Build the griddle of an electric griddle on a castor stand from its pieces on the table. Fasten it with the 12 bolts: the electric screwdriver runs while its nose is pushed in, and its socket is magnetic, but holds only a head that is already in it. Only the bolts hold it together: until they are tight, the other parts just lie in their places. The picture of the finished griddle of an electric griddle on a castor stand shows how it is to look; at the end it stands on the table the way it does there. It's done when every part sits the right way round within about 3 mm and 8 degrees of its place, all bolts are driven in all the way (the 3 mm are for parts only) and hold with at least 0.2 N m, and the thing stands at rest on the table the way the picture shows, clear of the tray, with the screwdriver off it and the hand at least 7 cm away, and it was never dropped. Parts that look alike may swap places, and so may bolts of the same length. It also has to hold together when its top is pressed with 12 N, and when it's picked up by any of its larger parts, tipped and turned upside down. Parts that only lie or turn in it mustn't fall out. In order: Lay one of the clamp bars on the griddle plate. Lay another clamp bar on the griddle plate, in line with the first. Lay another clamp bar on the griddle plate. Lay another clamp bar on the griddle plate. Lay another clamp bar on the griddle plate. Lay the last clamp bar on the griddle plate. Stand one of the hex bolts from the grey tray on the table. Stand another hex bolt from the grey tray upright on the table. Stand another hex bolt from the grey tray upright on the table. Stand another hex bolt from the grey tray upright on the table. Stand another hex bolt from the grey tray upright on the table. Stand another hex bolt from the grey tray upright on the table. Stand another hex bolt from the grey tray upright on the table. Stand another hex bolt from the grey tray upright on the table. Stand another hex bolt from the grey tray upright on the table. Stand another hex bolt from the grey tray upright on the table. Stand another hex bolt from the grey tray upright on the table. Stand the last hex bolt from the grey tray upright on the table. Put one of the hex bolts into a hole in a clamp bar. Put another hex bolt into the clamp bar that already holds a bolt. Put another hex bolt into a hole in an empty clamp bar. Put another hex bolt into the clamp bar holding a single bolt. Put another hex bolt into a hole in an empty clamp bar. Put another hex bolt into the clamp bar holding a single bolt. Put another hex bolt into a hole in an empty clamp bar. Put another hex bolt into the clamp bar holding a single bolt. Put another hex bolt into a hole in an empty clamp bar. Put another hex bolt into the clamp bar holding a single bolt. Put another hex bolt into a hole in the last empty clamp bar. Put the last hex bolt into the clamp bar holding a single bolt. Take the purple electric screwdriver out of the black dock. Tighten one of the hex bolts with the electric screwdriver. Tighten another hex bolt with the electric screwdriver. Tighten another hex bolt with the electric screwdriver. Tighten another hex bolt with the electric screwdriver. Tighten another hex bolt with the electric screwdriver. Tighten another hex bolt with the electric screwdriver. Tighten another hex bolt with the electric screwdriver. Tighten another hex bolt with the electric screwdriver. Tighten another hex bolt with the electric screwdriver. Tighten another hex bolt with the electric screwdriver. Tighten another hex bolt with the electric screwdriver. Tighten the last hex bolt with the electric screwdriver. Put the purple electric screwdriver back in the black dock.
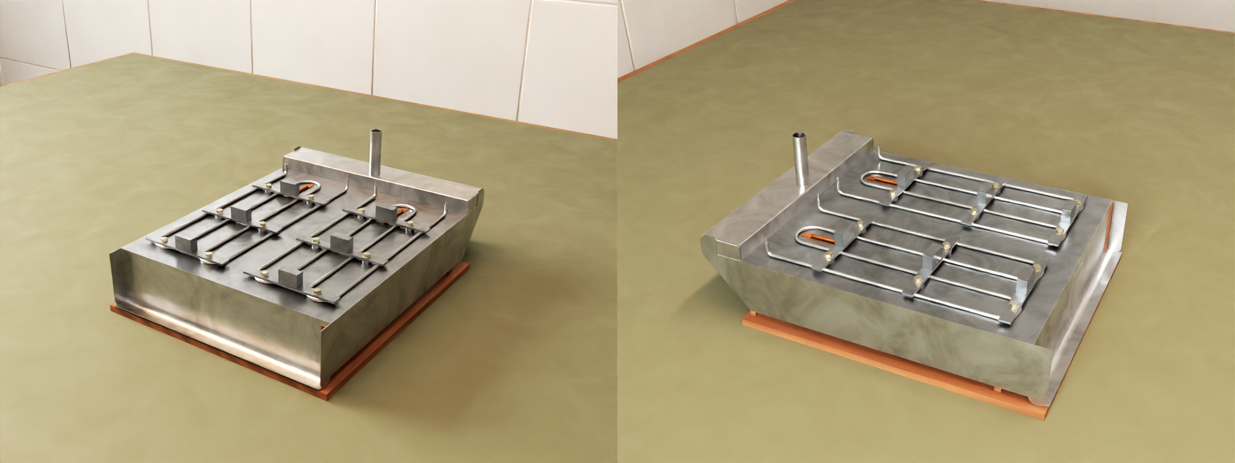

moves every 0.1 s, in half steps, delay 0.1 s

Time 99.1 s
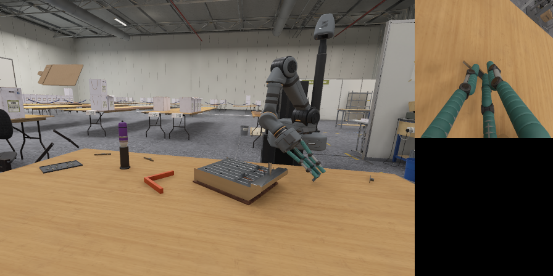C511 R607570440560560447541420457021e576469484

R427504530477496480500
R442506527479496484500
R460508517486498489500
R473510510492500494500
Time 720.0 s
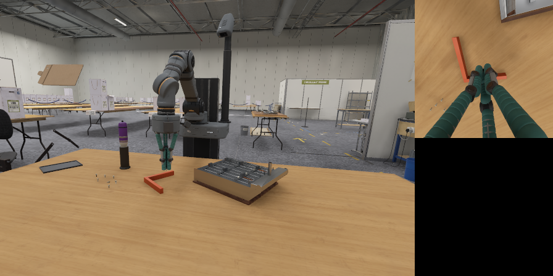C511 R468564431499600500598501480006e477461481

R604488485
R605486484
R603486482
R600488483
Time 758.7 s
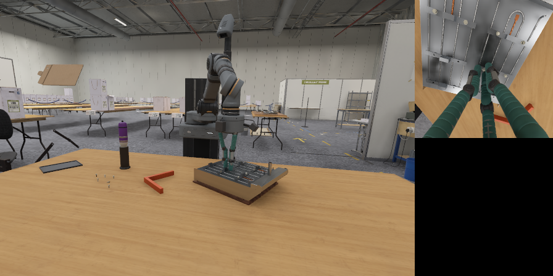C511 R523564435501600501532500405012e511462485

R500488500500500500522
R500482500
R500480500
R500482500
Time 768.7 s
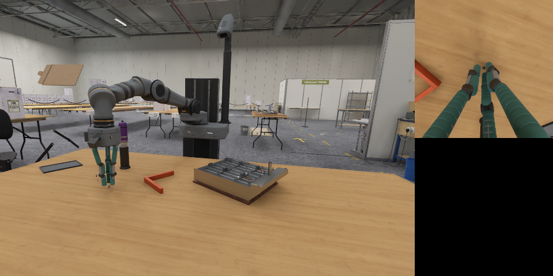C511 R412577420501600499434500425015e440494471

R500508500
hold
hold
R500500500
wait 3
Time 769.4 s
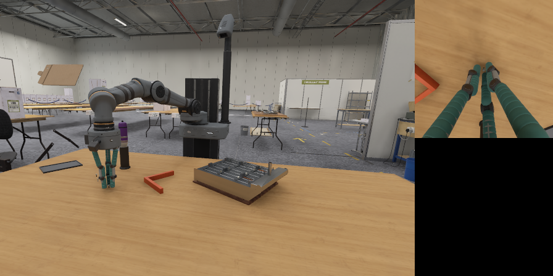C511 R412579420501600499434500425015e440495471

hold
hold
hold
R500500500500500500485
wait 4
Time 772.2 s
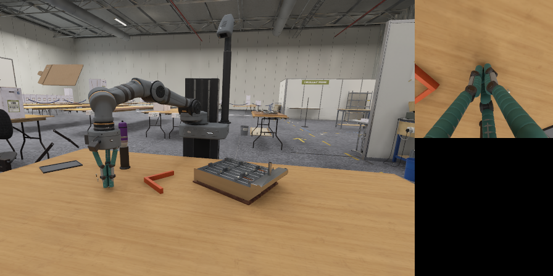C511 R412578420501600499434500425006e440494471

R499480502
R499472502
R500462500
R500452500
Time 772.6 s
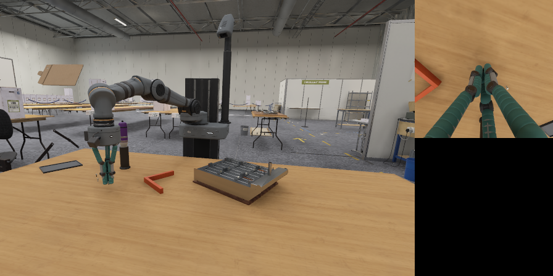C511 R412573420500600499434499425006e440491472

R503444502501500498500
R508436503
R522442507
R540454510
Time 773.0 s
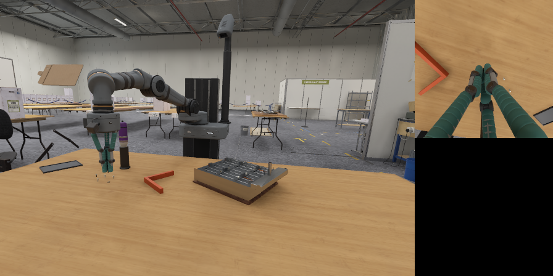C511 R413560420501600499434499425006e441486473

R562472514
R577486518
R589494522
R596498525
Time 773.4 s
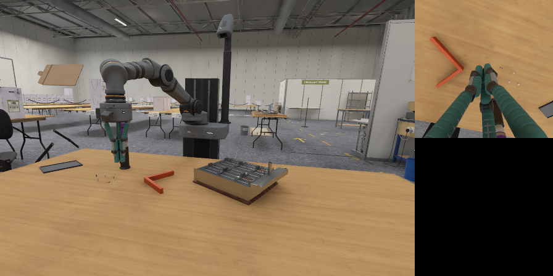C511 R427555423501600499434500425006e455472477

R599500524
R599500524
R598502523e576474519
R598502523
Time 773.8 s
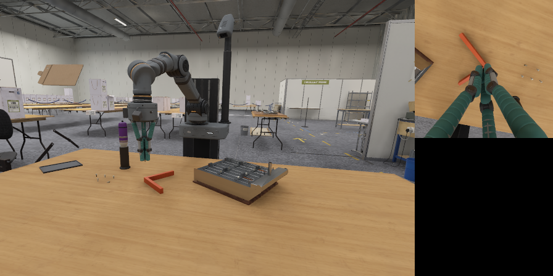C511 R446555428501600499434499425006e467465481

R600500523
R599498522
R599498522
R599500522
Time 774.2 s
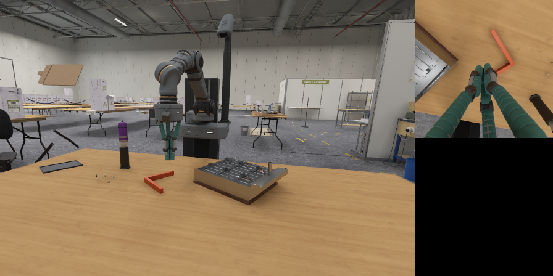C511 R471555433501600499434500425006e486459487

R599500522
R599498522
R599498522
R599500522
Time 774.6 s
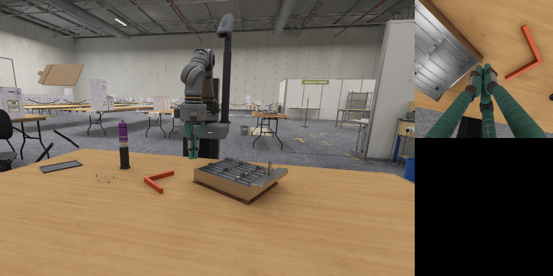C511 R493555438501600499434500425006e500456492

R599500522502500501500
R598500523
R595500524
R590500523501500498500
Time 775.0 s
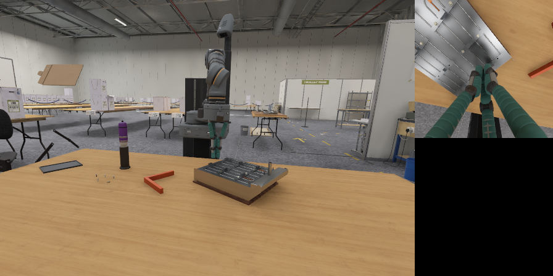C511 R514555443500600500434500425006e512456497

R577500518
R562502514
R540508510
R524516505
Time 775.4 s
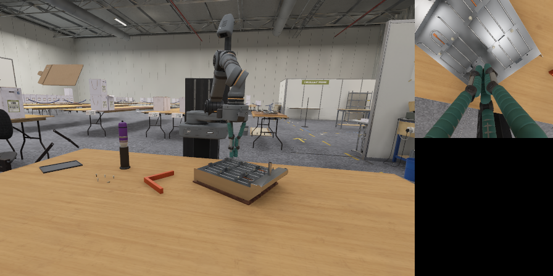C511 R530555447500600500434500425006e520456499

R510520503
R502522501
R500516500
R500510500
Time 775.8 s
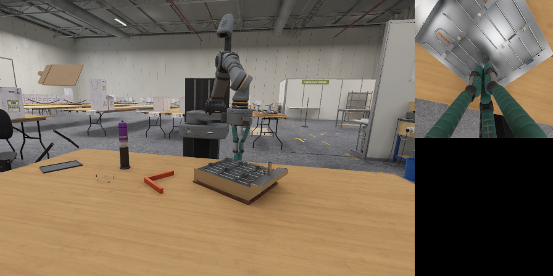C511 R532560447500600501434501425006e521458497

hold
hold
R500500500
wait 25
R501500498
R501500496499500502500
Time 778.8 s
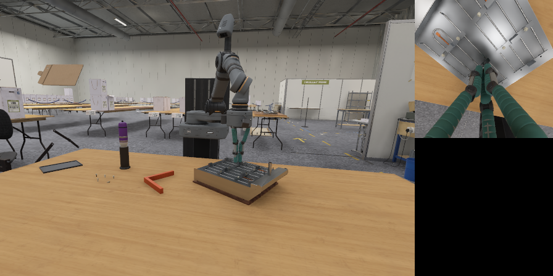C511 R532561447500600500434501425006e521458497

R501500496497500500500
R502500494
R502502494
R501506496
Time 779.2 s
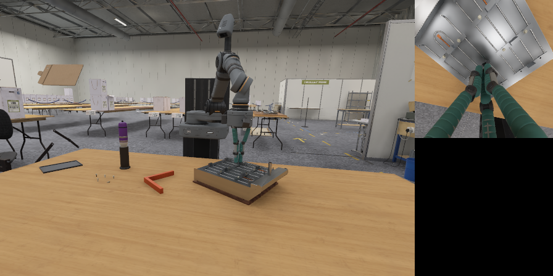C511 R532561446500600499434500425006e521458497

R500508500
R499506502
R500504500
hold
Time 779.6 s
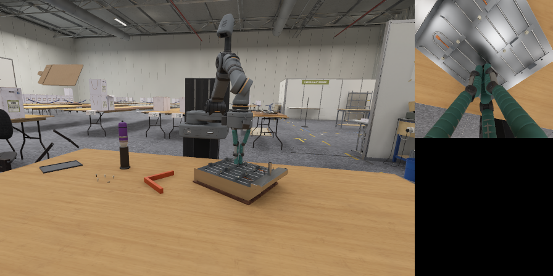C511 R532562446500600499434500425006e521459496

hold
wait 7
R500502500
R500504500
R500510500e500510503
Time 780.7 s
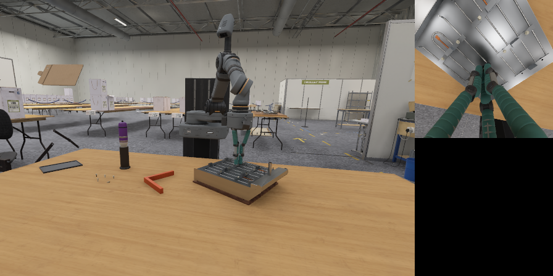C511 R532563446500600499434500425006e521459496

R500512500
R500510500
R500500500
hold
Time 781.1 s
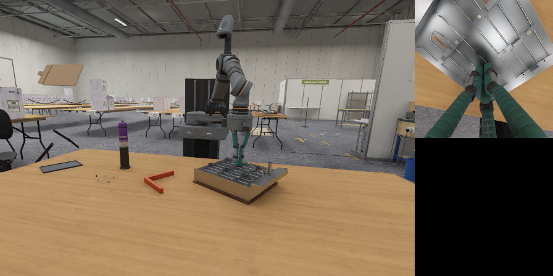C511 R532564446500600499434500425006e521460496

hold
hold
hold
hold
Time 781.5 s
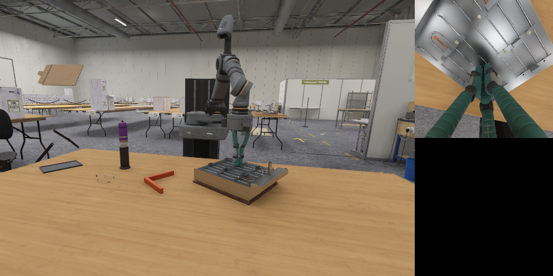C511 R532564446500600499434500425006e521460496

hold
hold
hold
hold
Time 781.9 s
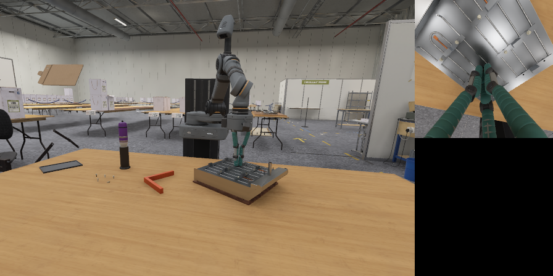C511 R532564446500600499434500425006e521460496

hold
hold
R500502500497500500500
R500502500494500501500
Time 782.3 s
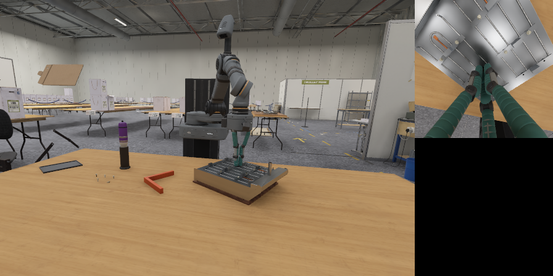C511 R532564446500600498434499425006e521460497

R500502500
R500502497
hold
R501504498
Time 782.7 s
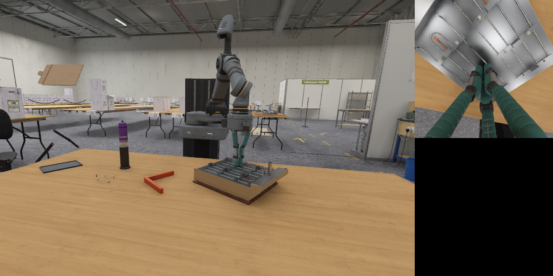C511 R532564446500600497434498425006e522460497

hold
R500504500
hold
R499502502
hold
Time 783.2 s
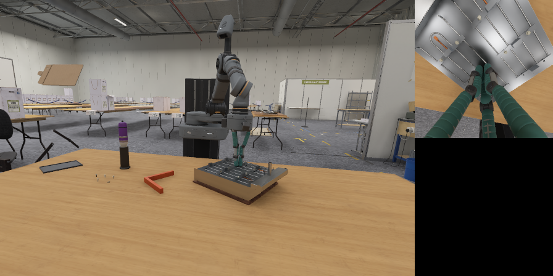C511 R532564446500600496434497425006e522460498

hold
R498502499
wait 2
R500502500
hold
R500500500
hold
R500500500500500500515
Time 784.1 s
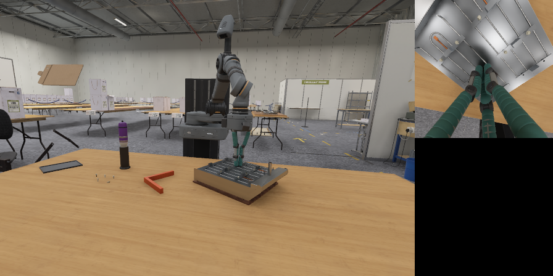C511 R532564446500600497434497425006e522460497

R500500500500500500506
hold
hold
R500498500
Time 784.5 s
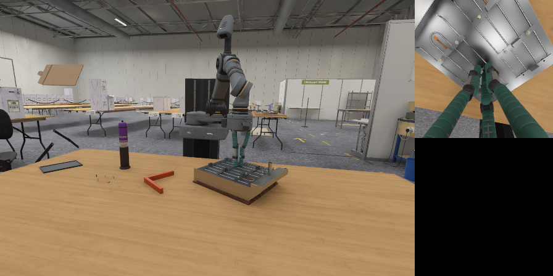C511 R532564446500600497434497425012e522460497

R500494500
R500490500500500500522
R501484498
R500480500
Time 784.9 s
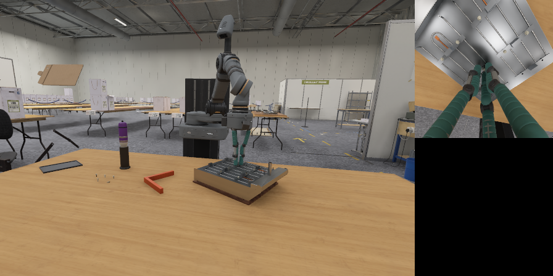C511 R532562446500600497434497425020e521459498

R500480500
R500484500
R500492500
hold
